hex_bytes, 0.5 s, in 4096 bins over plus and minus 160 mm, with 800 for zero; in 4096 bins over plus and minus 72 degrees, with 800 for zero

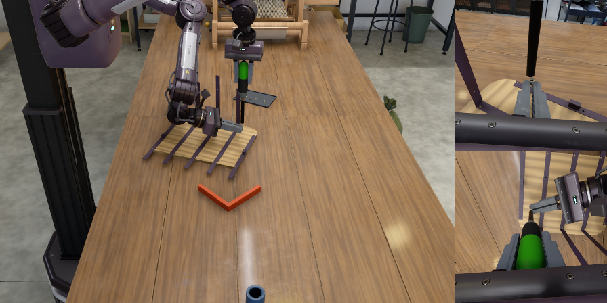R 50 657 1351, 0 100 0, -98 0 19, 30. L 37 835 1346, 94 33 6, 6 1 -100, 3. Base. Camera 1655, 0 57 82, 100 0 0

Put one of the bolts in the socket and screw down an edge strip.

818800825800800800FFF7FF804802800800800F2B800800800
